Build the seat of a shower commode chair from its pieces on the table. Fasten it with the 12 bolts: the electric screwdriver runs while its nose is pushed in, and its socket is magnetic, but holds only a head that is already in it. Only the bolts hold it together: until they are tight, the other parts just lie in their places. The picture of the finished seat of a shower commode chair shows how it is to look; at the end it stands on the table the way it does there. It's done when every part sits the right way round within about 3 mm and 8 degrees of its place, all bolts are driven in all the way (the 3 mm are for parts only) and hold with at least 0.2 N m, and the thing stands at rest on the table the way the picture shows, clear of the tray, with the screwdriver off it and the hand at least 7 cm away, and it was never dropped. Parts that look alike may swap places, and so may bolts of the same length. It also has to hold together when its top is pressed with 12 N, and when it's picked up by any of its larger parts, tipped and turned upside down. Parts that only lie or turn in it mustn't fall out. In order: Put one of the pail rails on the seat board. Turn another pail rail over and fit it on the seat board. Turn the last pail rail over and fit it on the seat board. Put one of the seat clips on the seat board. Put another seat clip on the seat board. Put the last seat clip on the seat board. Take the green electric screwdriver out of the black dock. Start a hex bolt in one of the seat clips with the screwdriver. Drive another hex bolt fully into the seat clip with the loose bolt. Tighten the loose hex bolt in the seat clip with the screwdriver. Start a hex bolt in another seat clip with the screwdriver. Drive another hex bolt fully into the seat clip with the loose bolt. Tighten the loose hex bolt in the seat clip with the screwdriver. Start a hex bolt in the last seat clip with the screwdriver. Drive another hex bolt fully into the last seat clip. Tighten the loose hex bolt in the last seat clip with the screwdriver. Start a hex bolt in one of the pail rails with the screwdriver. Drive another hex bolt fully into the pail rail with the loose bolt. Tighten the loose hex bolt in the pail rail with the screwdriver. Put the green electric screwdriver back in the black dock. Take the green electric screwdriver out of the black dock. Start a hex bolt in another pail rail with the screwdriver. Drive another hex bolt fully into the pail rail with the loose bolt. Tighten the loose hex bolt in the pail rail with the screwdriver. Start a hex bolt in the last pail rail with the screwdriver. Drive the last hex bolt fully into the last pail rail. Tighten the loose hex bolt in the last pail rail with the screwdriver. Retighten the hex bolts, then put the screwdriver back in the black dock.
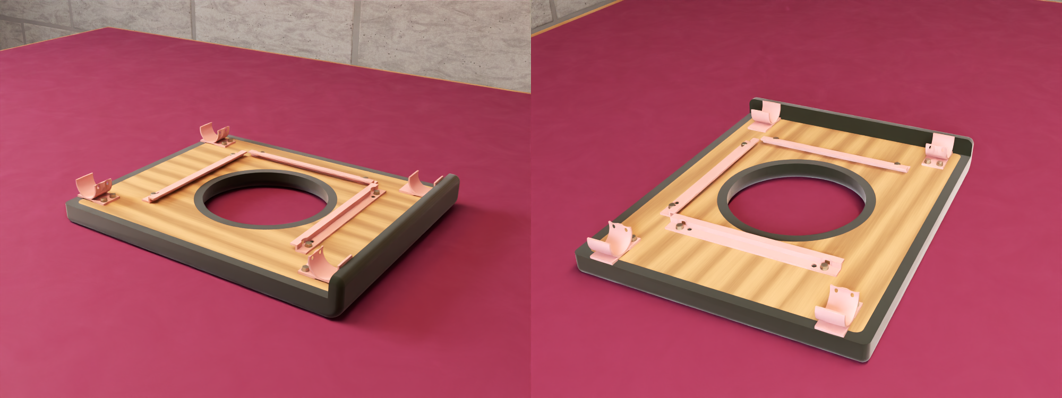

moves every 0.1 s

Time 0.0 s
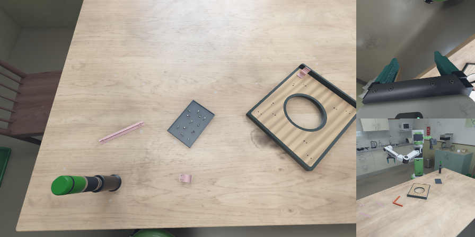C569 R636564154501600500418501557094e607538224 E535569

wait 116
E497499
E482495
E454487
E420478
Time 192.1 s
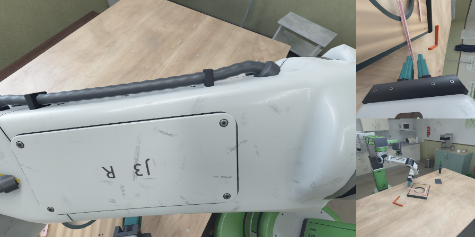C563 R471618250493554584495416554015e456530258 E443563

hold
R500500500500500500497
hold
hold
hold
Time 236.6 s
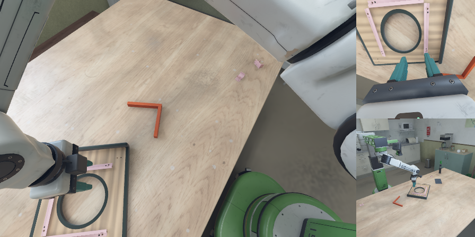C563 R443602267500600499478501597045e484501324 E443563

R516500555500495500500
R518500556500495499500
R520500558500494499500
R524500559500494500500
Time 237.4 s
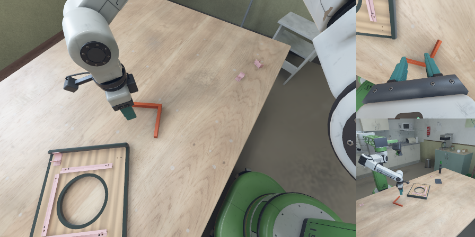C563 R464602313500600499461501592045e525499348 E443563

R540501543500494500500
R541502543500494500500
R541502542500495499500
R542501541501495499500
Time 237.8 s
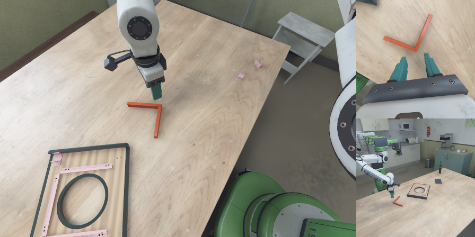C563 R482603331501600499453501588045e548500351 E443563

R543500541501494500500
R547499540500494500500
R552499537500494500500
R555499531500494500500
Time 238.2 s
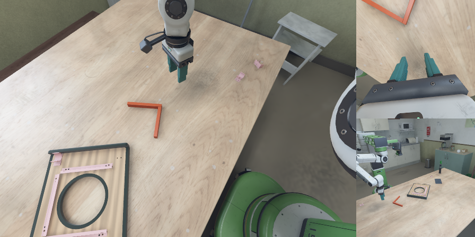C563 R502603348500600499446501584045e571498348 E443563

R557499524500494500500e558508482
R557500518500494500500e558510479
R558501514500494500500
R557500513500494499500
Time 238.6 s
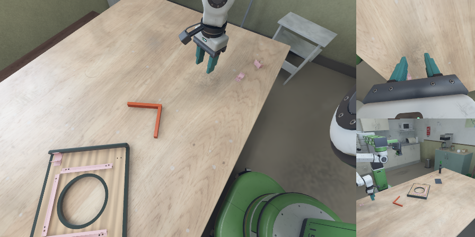C563 R526603356500600499438501579045e595501339 E443563

R557501513500494499500
R557500514501495500500
R558499514501495500500
R553500513500495500500
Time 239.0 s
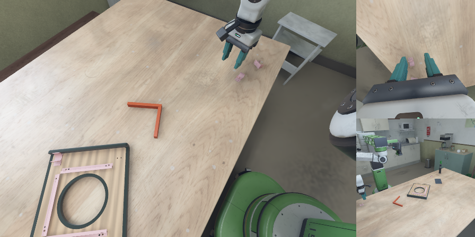C563 R551603362500600500432500573045e611500326 E443563

R546503510500495499500
R534510507500496499500
R520520504
R508523502
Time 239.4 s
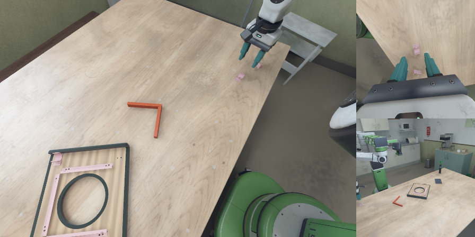C563 R566607365501600499428501570045e618504320 E443563

R502518501
R500510500500500500500
R500504500
hold
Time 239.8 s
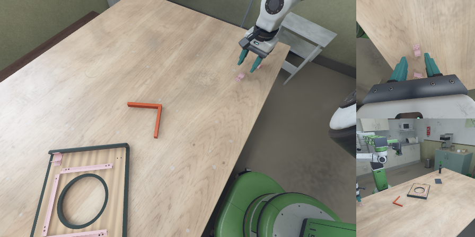C563 R566613365501600499428501569045e618507321 E443563

hold
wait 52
R500501500500500500495
R500503501
R499508501
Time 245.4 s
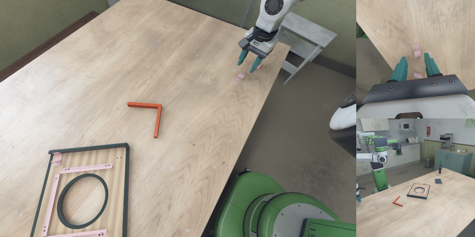C563 R566613365501600499428501569045e618508321 E443563

R499516501
R499522501500500500495
R499523502
R499521502500500500496
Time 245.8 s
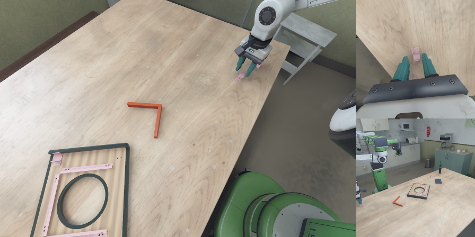C563 R566621366501600499428501569035e617514324 E443563

R499517501
R500512501
R500508500
R500507500
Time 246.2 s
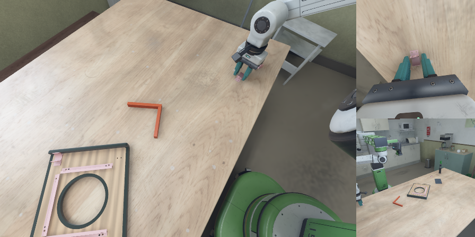C563 R565627366500600499428501569031e616518325 E443563

R500505500
R501503500
hold
hold
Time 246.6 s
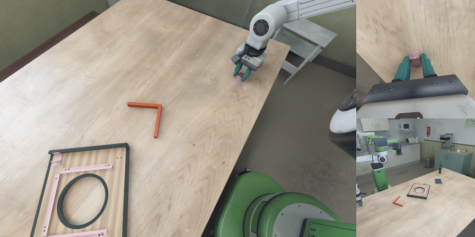C563 R566629366500600499428501570031e616519325 E443563

R500500499500500500495
hold
R500500500
hold
R500500500500500500495
hold
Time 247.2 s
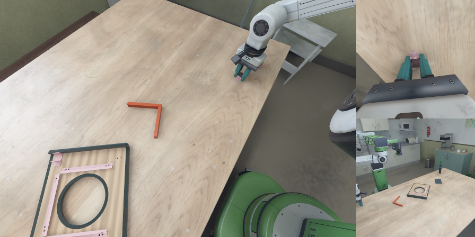C563 R566629366500600499428501570023e616519325 E443563

R500499500500500500495
hold
R500500500500500500495
hold
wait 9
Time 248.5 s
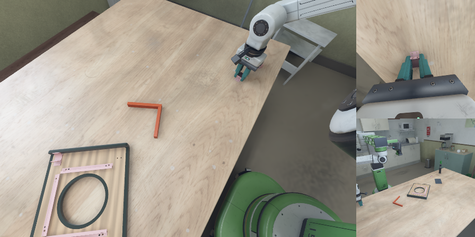C563 R566629366501600499428501570021e616519325 E443563

R500497500
R499494499
R499487499
R500479500
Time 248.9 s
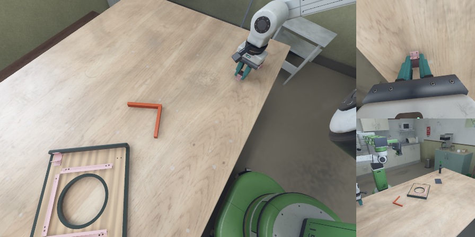C563 R565625366501600499428501570021e616517325 E443563

R499472500
R496469499
R490471497500498500500
R479478493500496500500
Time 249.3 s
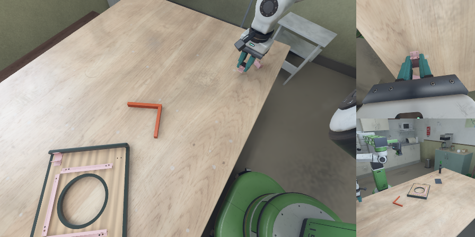C563 R562613365501600499427501568021e616508323 E443563

R466486488500494500500
R454492483500492500500
R448496480500491500500
R446499479500490500500
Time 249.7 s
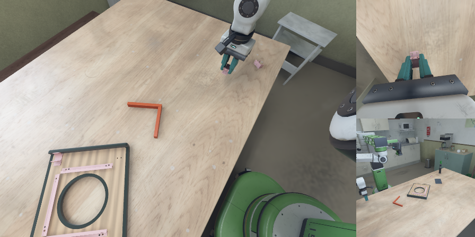C563 R543610358501600500419501559021e608505331 E443563

R445499479500490500500
R442500479500489500500
R440500477499489501500e455510527
R440500472499489501500
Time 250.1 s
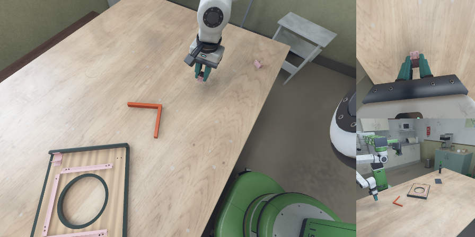C563 R518610349501600499411501545021e590507343 E443563

R444500468500489500500
R448500466501489500500
R451500465500490501500
R452500464500490501500
